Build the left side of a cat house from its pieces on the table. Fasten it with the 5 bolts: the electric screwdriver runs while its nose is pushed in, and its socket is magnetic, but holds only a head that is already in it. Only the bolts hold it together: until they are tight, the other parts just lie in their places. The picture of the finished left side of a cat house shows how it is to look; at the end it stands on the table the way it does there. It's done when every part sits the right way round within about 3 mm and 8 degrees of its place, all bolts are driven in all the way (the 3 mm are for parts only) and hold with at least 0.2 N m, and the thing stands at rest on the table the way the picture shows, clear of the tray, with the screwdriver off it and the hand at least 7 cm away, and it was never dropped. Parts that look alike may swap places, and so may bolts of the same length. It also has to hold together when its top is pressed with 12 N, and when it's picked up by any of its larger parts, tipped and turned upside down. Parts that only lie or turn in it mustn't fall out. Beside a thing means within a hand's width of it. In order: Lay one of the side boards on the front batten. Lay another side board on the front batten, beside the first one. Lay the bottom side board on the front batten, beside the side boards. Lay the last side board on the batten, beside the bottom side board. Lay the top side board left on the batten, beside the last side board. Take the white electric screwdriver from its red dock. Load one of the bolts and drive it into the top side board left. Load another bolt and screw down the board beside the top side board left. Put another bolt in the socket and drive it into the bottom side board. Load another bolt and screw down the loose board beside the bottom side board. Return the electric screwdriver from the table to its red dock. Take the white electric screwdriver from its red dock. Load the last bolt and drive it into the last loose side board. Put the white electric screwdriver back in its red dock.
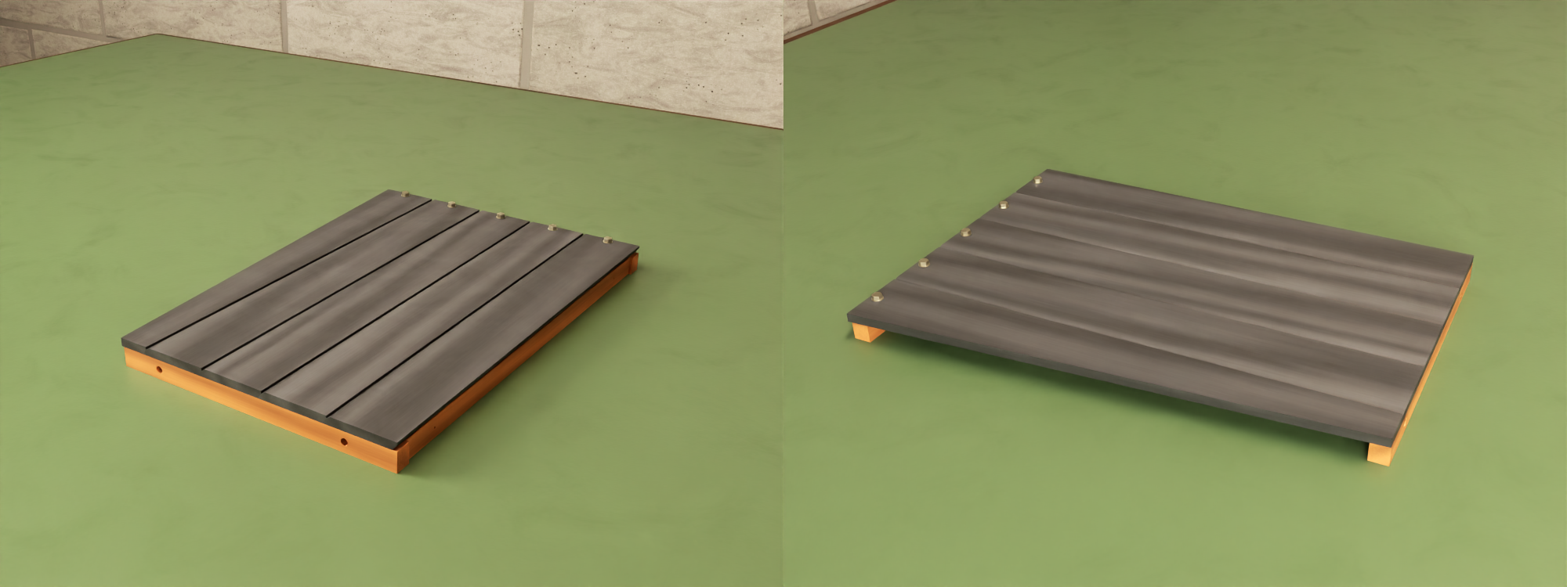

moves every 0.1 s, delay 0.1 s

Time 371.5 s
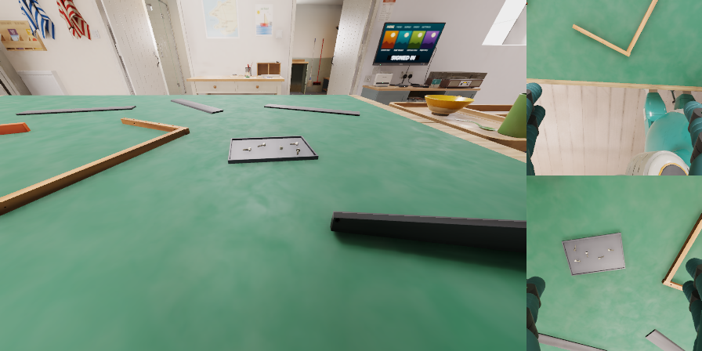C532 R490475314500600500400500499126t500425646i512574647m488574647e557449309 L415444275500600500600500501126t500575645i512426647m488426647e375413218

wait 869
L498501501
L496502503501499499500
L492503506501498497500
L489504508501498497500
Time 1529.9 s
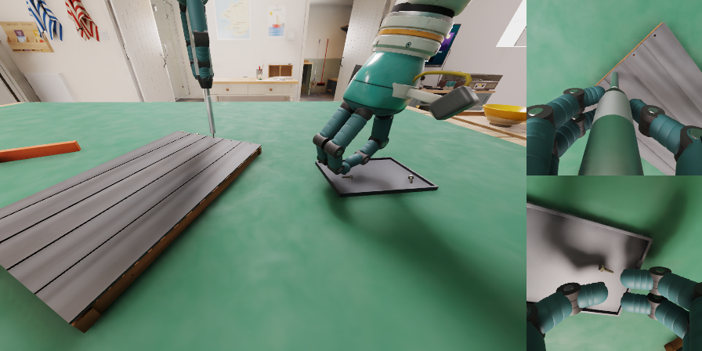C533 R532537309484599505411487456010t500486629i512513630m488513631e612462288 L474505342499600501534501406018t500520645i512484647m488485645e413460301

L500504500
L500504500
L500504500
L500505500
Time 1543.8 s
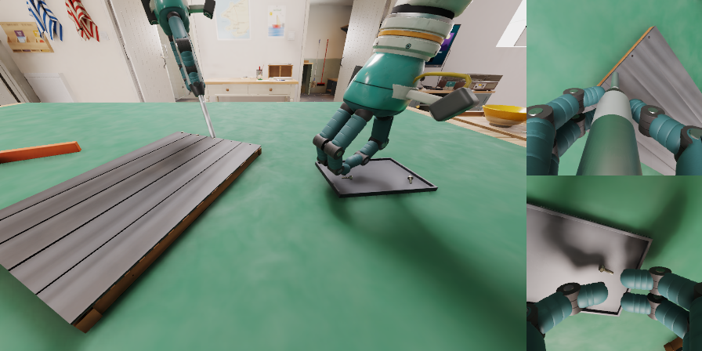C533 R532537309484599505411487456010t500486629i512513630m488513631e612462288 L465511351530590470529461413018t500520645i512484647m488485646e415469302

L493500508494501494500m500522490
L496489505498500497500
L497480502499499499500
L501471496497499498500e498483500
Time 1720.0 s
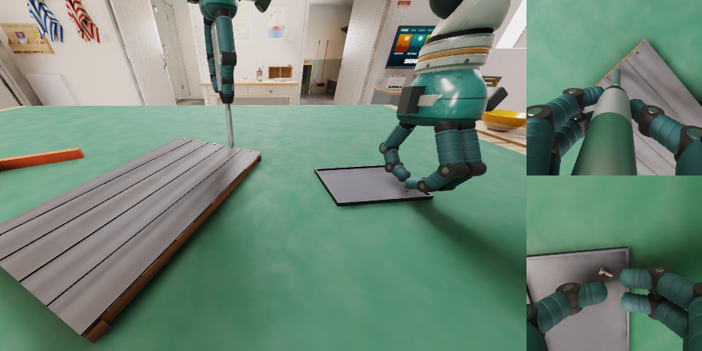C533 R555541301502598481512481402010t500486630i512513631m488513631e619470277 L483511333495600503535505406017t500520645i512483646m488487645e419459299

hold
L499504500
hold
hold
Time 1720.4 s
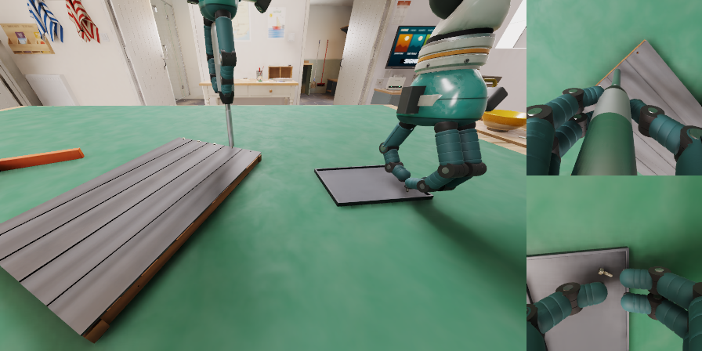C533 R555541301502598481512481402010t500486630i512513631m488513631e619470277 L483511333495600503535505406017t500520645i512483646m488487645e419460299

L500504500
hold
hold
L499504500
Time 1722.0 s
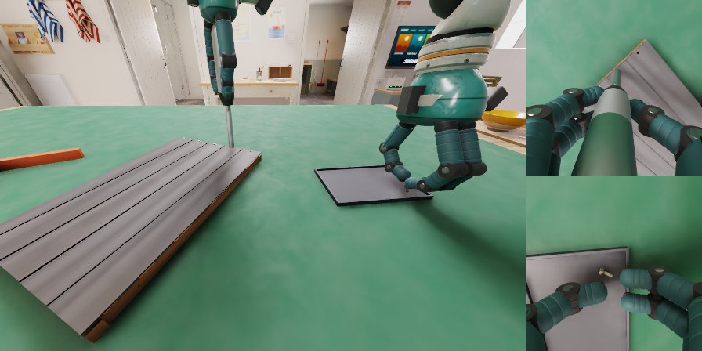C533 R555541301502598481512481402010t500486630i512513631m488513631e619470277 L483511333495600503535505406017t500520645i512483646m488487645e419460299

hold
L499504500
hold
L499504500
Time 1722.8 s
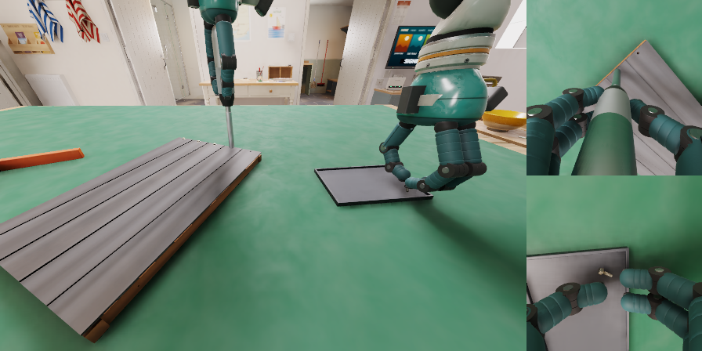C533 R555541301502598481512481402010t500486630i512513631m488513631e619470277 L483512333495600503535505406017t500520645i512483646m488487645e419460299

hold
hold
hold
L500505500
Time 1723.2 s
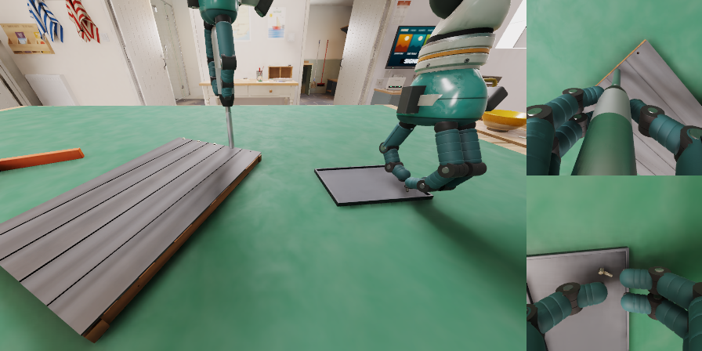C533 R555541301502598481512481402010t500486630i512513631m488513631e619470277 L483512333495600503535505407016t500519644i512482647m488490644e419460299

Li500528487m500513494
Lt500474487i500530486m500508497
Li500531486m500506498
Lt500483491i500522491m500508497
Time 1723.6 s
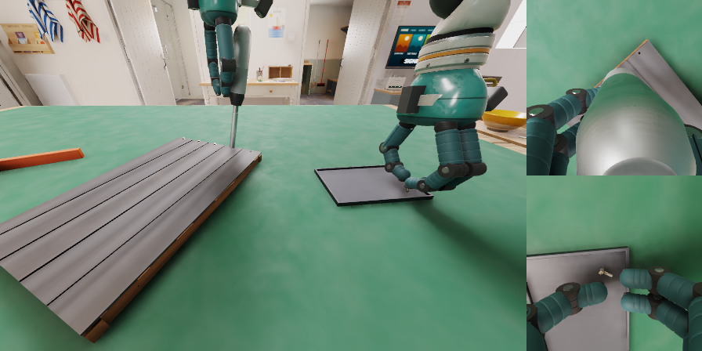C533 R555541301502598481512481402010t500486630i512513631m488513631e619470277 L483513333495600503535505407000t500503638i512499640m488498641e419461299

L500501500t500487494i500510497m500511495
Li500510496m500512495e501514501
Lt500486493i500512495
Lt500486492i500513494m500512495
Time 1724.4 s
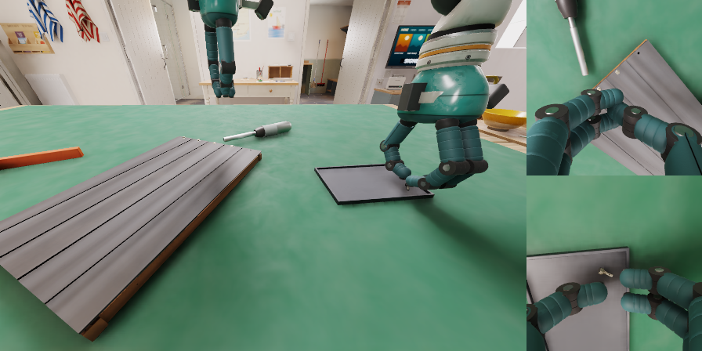C533 R555540301502598481512481402010t500486630i512513631m488513631e619470277 L483512334495600503535505406000t500502640i512500643m488500642e419463299

Lt500483490i500515492
hold
Li500515492m500514492
Lt500482489m500515492
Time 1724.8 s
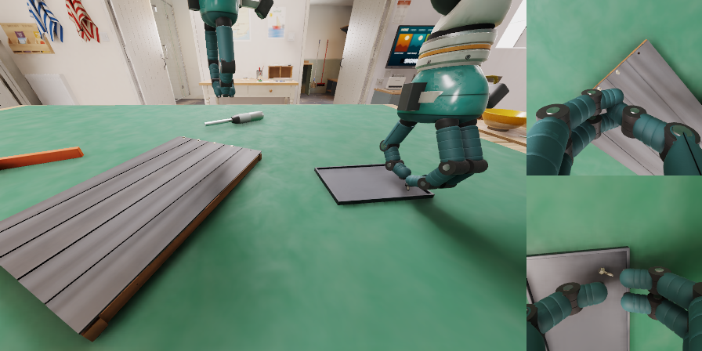C533 R555540301502598481512481402010t500486630i512513631m488513631e619470277 L483512333495600503535505406000t500502641i512500643m488500643e419463299

hold
Li500516491
hold
hold
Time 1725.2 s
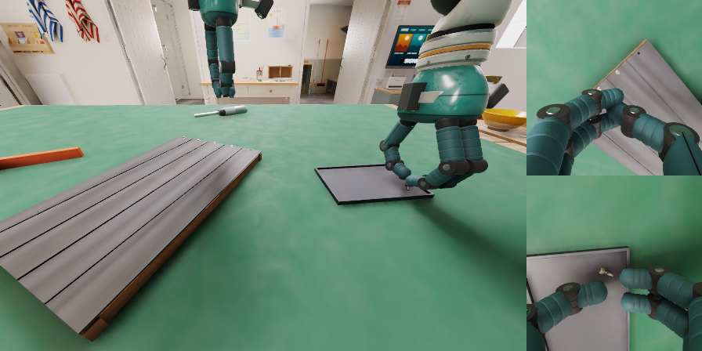C533 R555540301502598481512481402010t500486630i512513631m488513631e619470277 L483512333495600503535505406000t500502641i512500643m488501643e419463299

hold
hold
hold
hold
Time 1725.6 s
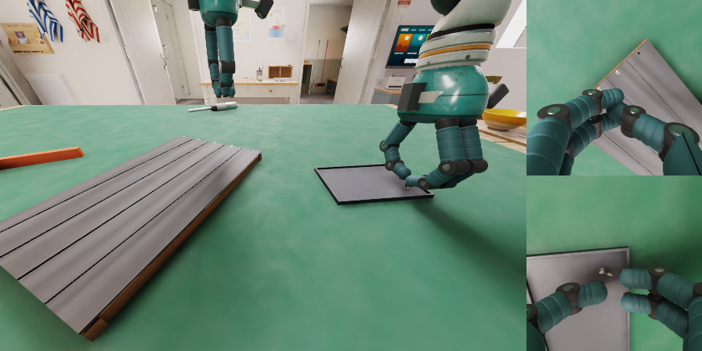C533 R555540301502598481512481402010t500486630i512513631m488513631e619470277 L483512333495600503535505406000t500502641i512500643m488501643e419463299

hold
hold
hold
hold
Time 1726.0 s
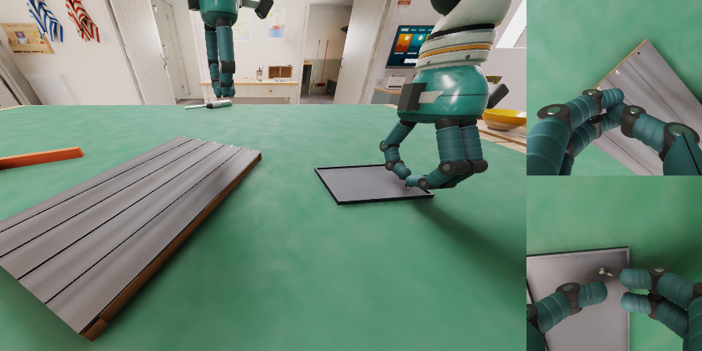C533 R555540301502598481512481402010t500486630i512513631m488513631e619470277 L483512333495600503535505406000t500502641i512500643m488501643e419463299

hold
hold
hold
hold
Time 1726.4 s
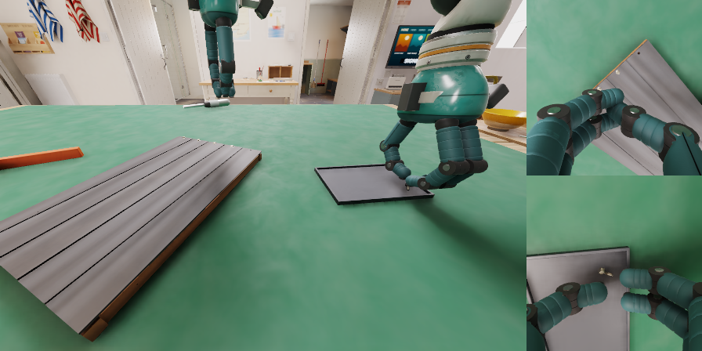C533 R555540301502598481512481402010t500486630i512513631m488513631e619470277 L483512333495600503535505406000t500502641i512500643m488501643e419463299

hold
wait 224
R500498500
R500491500
R501483500
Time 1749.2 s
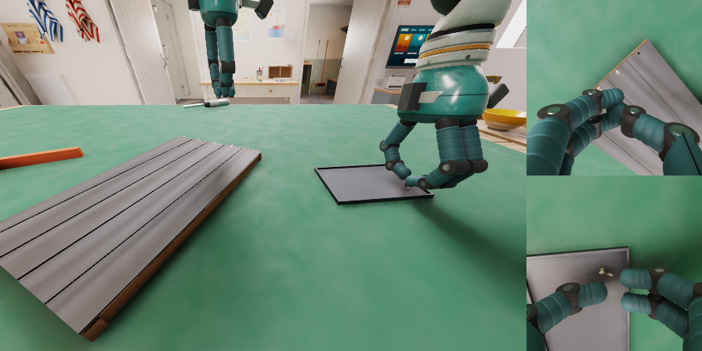C533 R555539301502598481512481402010t500486630i512513631m488513631e619469277 L483512333495600503535505406000t500502641i512500643m488501643e419464299

R503474501
R508467501501500500500
R518464501502500500500
R528466500503500500500
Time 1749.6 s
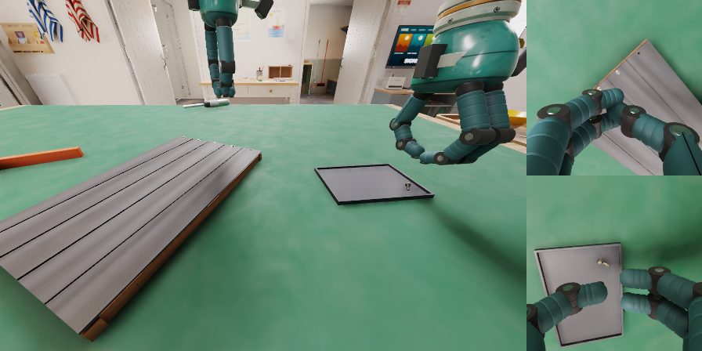C533 R558527301502598483512483402010t500486630i512513631m488513631e623462273 L483512334495600503535505406000t500502641i512500643m488501643e419463299

R536470500504500501500
R540476500505500501500
R542480500505500500500
R543482501505500500500
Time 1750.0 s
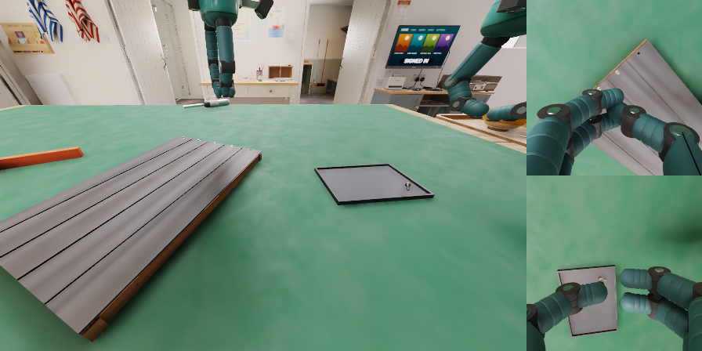C533 R574515301501599490512489401010t500486630i512513631m488513631e631452258 L483512333495600503535505406000t500502641i512500643m488501643e419464299

R543482502505500501500
R542483502505500500500
R537485501504500500500
R531488501503500500500
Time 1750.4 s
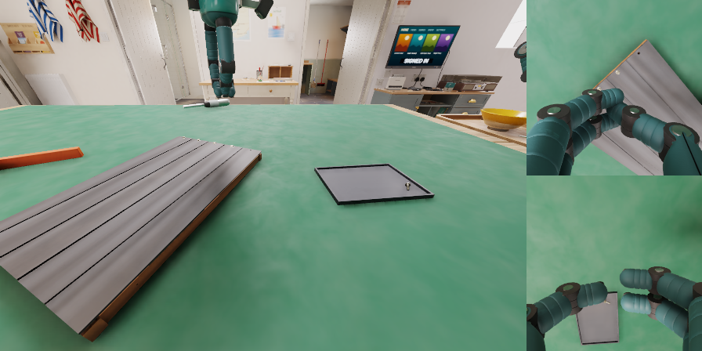C533 R592507302500600497512497401010t500486630i512513631m488513631e635444242 L483512333495600503535505406000t500502641i512500643m488501643e419464299

R522492501503500500500
R514495500502500500500
hold
R502500500
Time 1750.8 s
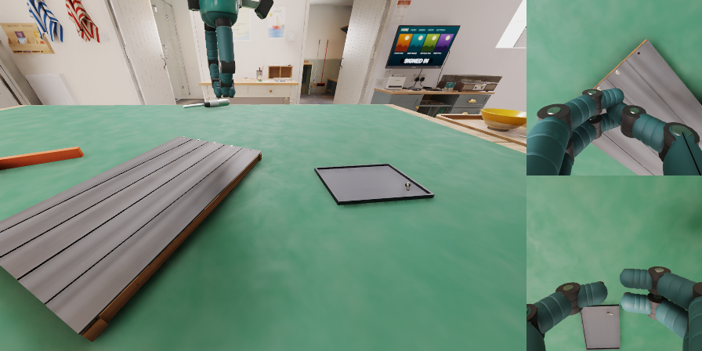C533 R601504302500600500512500401010t500486630i512513631m488513631e636441236 L483512333495600503535505406000t500502641i512500643m488501643e419464299

hold
hold
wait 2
B500502496
B499507489
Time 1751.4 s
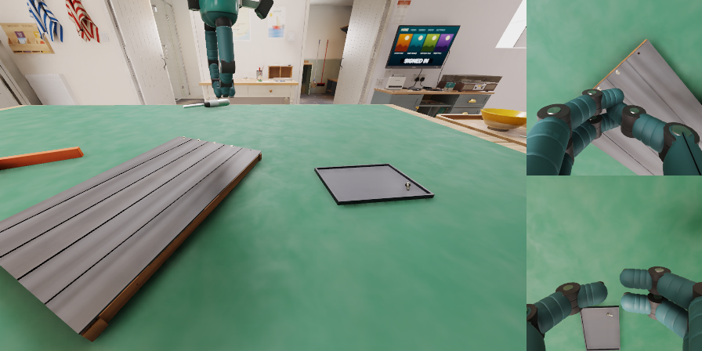C533 R601504302500600500512500401010t500486630i512513631m488513631e636441236 L483512334495600503535505406000t500502641i512500643m488501643e419463299

B499512481
B499517473
B498521466
B498525460
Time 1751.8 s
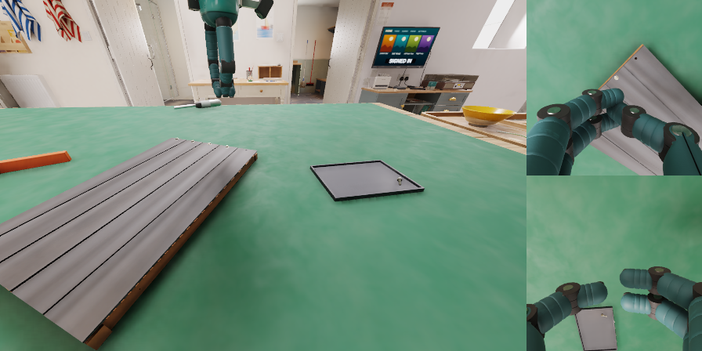C533 R600502301500600500510500401010t500486630i512513631m488513631e633438234 L483510334495600503533505406000t500502641i512500643m488501643e418461301

B498529454
B498532449
B498534445
B498535443
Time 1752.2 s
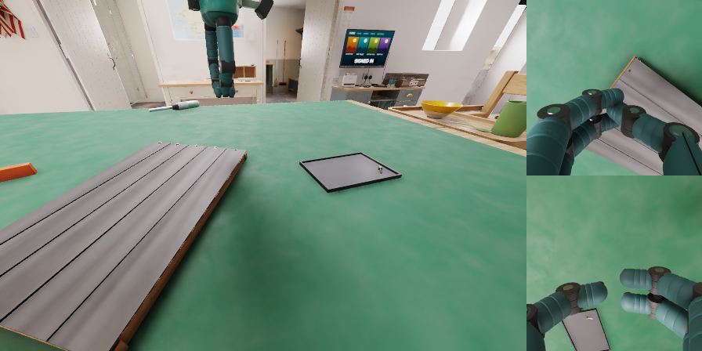C533 R600505305500600501507501400010t500486630i512513631m488513631e632442237 L484514342495600503530505405000t500502641i512500643m488501643e419465310

B498536441
B498537440
B498537440
B498536441
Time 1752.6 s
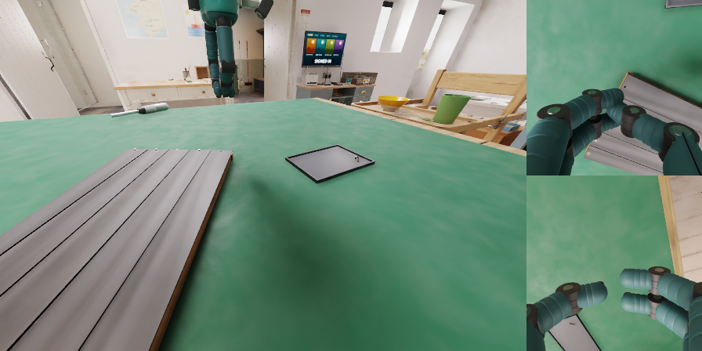C533 R601501301500600501507501400010t500486630i512513631m488513631e633437233 L485509338495600503530505405000t500502641i512500643m488501643e420460307

B498535444
B498533448
B499529452
B499526457
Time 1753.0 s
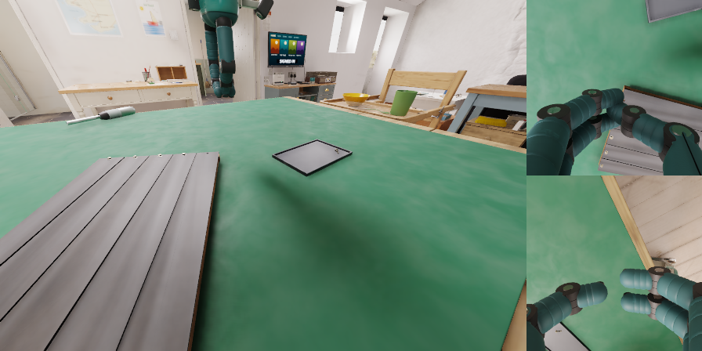C533 R600502301500600501507501400010t500486630i512513631m488513631e631439233 L483510338495600503530505405000t500502641i512500643m488501643e418462307

B498522464
B498518471
B499514478
B499509485
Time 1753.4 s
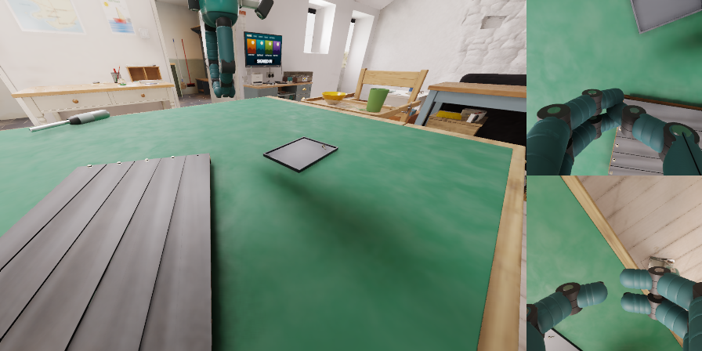C533 R599501304500600501510501401010t500486630i512513631m488513631e633437238 L481509337495600503533505406000t500502641i512500643m488501643e417460304

B500504493
hold
hold
hold
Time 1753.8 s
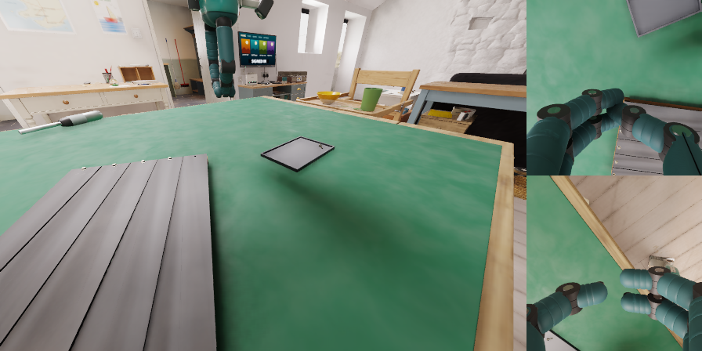C533 R598503306500600500513500401010t500486630i512513631m488513631e633440240 L480512336495600503536505407000t500502641i512500643m488501643e416463301

hold
hold
hold
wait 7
L493500501501499500500t500488493i500510495m500509495
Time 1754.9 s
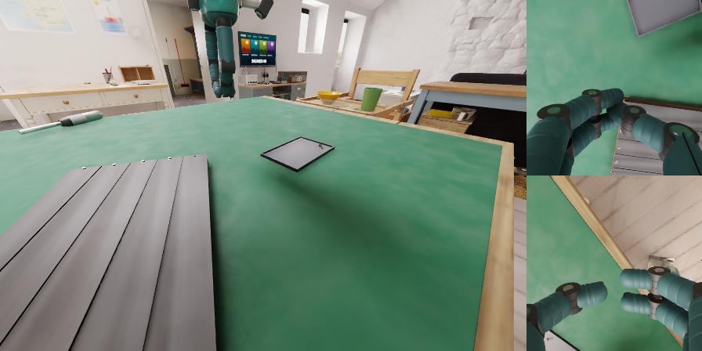C533 R597503306500600500513500401010t500486630i512513631m488513631e633440240 L479512336495600503536505407000t500502641i512500643m488501643e416463301

L484501503502497499500t500503500i500495500m500495500
L473501505503496498500t500517504i500482503m500482503
L463501508504494498500t500519504i500481503m500480503
L455502510505493498500m500484503
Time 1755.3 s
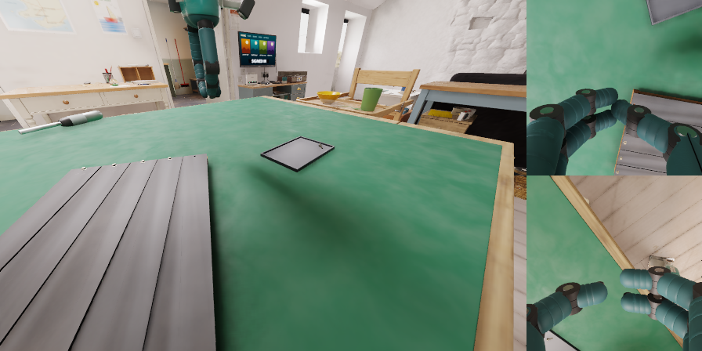C533 R597503306500600500513500401010t500486630i512513631m488513631e633440240 L468512338497600507542508409010t500514644i512487646m488487645e406463297

L450502511506492498500
L449503511506492498500i500497500
L450504510506492497500
L451505509505492497500
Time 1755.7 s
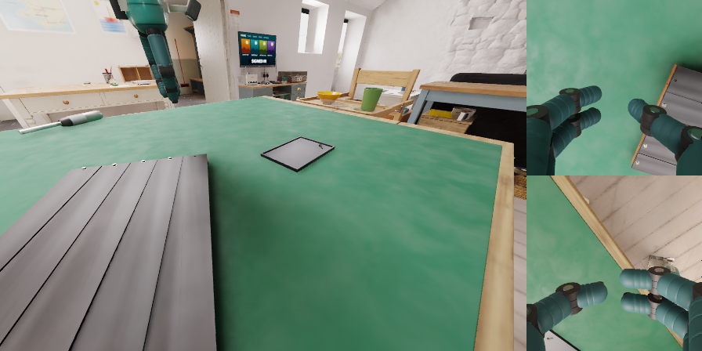C533 R597503306500600500513500401010t500486630i512513631m488513631e633440240 L447513343499599516552514416025t500522645i512480647m488480646e389463287

L450505509505492498500
L449503510506491498500
L449503511506492498500
L449502512506492498500
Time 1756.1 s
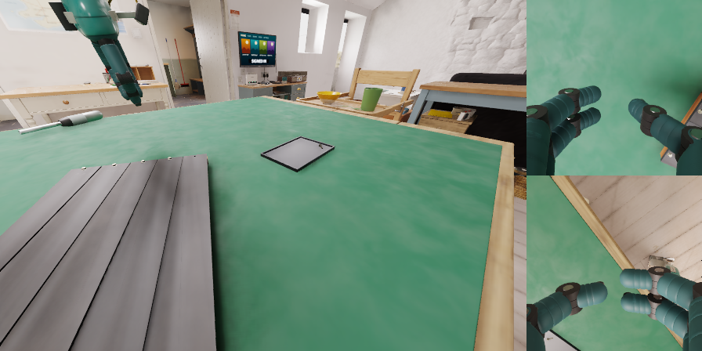C533 R597503306500600500513500401010t500486630i512513631m488513631e633440240 L425515347500597524563519425025t500522645i512480647m488480646e377462276

L449502512506492498500
L449503511506491497500
L449503511506491497500
L449503510506492498500
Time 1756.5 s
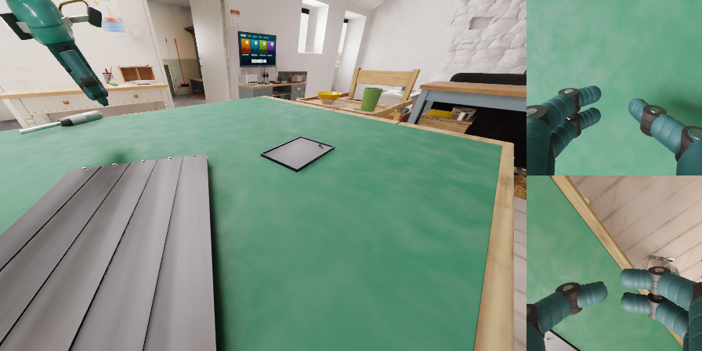C533 R597503306500600500513500401010t500486630i512513631m488513631e633440240 L402516352500595532573522435025t500522645i512480647m488480646e370461266

L449503510507492498500e490494482
L449503510507492498500
L449503510506492498500
L450505509505492498500
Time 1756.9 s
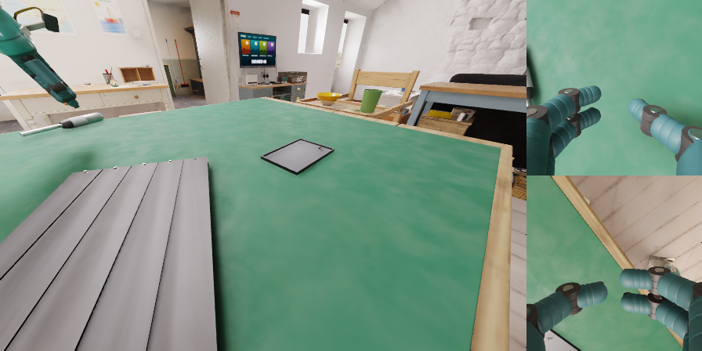C533 R602504307500600500512500401010t500486630i512513631m488513631e637440241 L385518360499591541580525446025t500522645i512480647m488480646e370460263

L450503511506491498500
L449504511507491497500
L449504510507492497500
L450504510506492498500
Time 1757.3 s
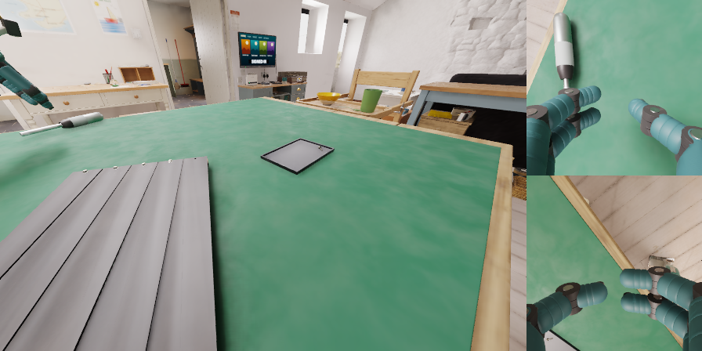C533 R597505306500600500513500401010t500486630i512513631m488513631e633440240 L358520361497587549588525459025t500522645i512480647m488480646e366463258

L452506510506492499500
L461513508505493499500
L473521505503495499500
L486522504
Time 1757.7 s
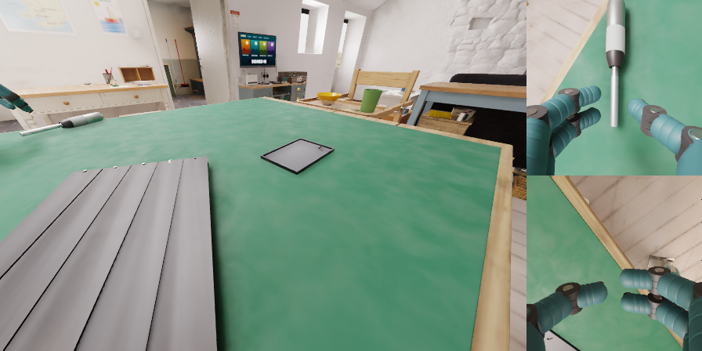C533 R597505306500600500513500401010t500486630i512513631m488513631e633440240 L341526364494584554592525470025t500522645i512480647m488480646e368469262

L495517503501499500500
L499510501
hold
hold
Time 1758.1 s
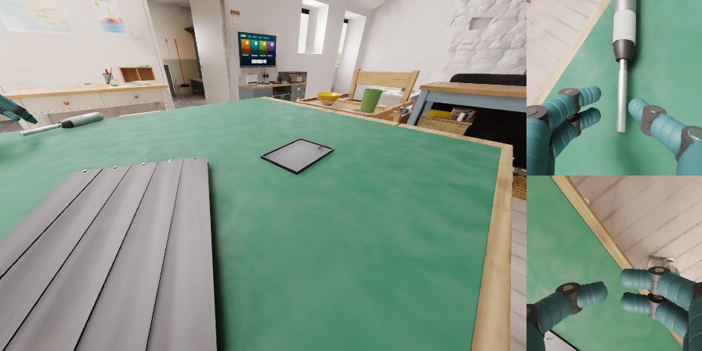C533 R597505306500600500513500401010t500486630i512513631m488513631e633440240 L339530365494584555592526471025t500522645i512480647m488480646e369472263

hold
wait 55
L500502500
L500506501
L500509501
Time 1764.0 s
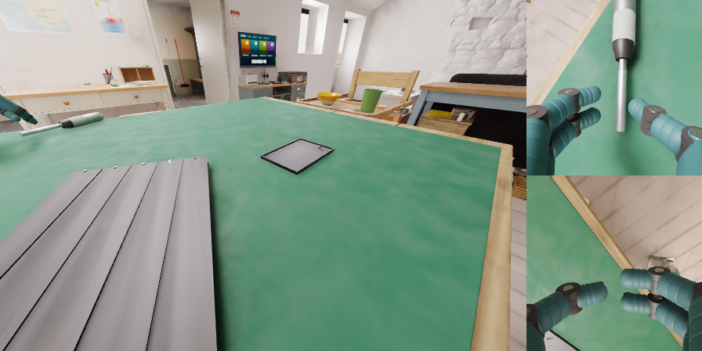C533 R597505306500600500513500401010t500486630i512513631m488513631e633440240 L339532365494584555592526471025t500522645i512480647m488480646e369473264

L500511500
L499510500
L500509500
L501508501
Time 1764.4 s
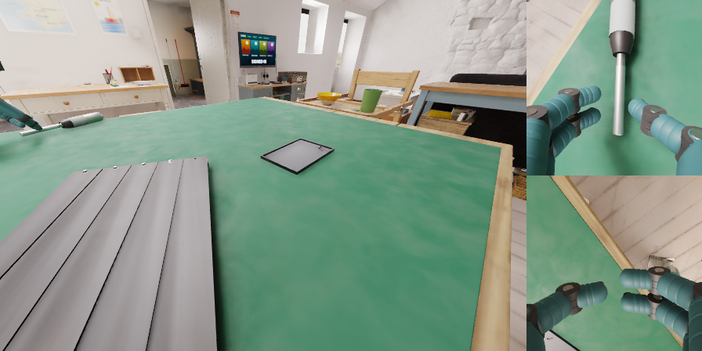C533 R597505306500600500513500401010t500486630i512513631m488513631e633440240 L339536365494584555592526471025t500522645i512480647m488480646e370475264

L501507500
L500505500
hold
hold
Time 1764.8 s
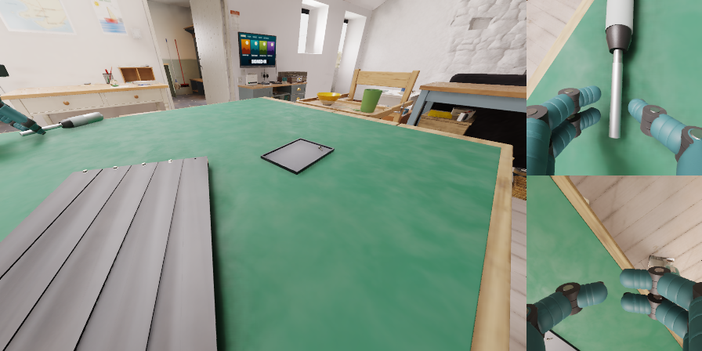C533 R597505306500600500513500401010t500486630i512513631m488513631e633440240 L340538365494584555592526471025t500522645i512480647m488480646e370476265

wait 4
L500501500
L500502500
L500503500
L499504500
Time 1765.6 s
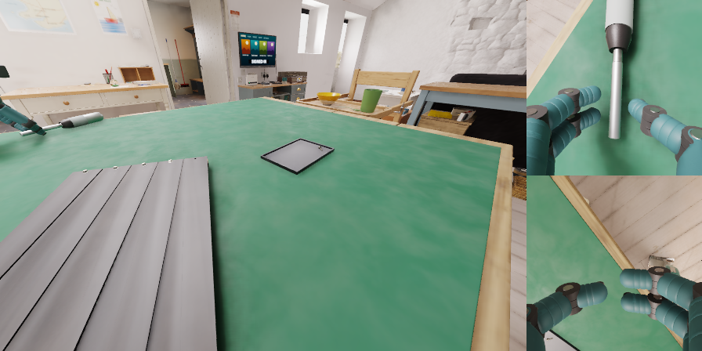C533 R597505306500600500513500401010t500486630i512513631m488513631e633440240 L339539365494584555592526471025t500522645i512480647m488480646e371477265

L500504500
L500504500
L500504500
L500500500
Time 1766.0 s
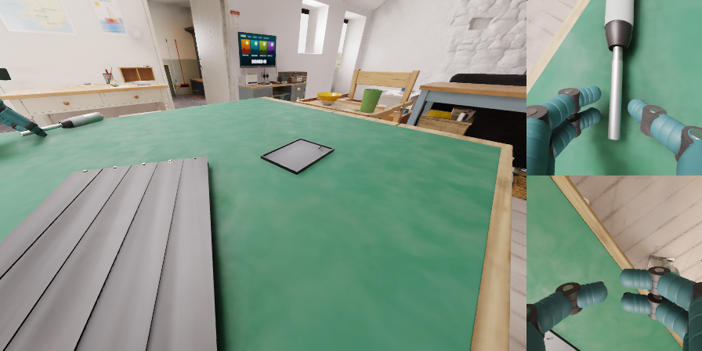C533 R597505306500600500513500401010t500486630i512513631m488513631e633440240 L339540365494583555592526471024t500521645i512480647m488480646e371477265

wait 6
Lt500497500i500503500m500503500
Lt500498500i500502500m500502500
Lt500495499i500504499m500504499
Lt500493498i500506498m500505498
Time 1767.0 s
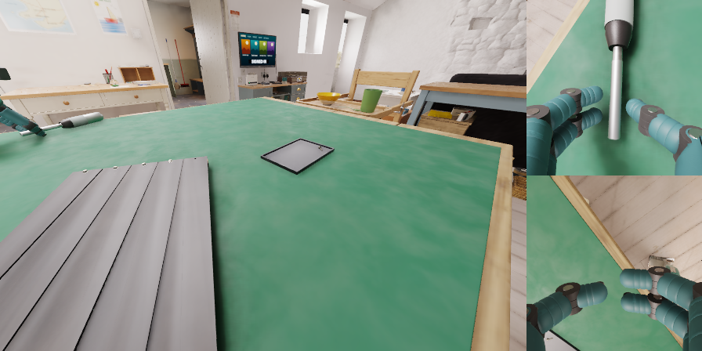C533 R597505306500600500513500401010t500486630i512513631m488513631e633440240 L339540365494584555592526471020t500519645i512482646m488482646e371477265

Lt500493498m500506498
Li500505499
Lt500497499m500503500
Li500503500m500503500
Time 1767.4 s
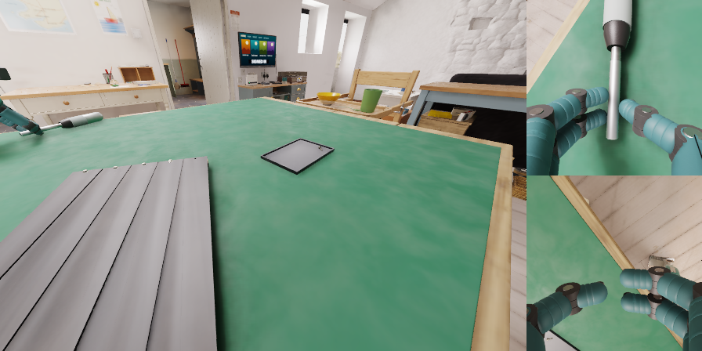C533 R597505306500600500513500401010t500486630i512513631m488513631e633440240 L339540365494584555592526471008t500513643i512488645m488487645e371477265

Lt500497500
hold
Lm500504499
Lt500497499i500502500
L500500500m500505499
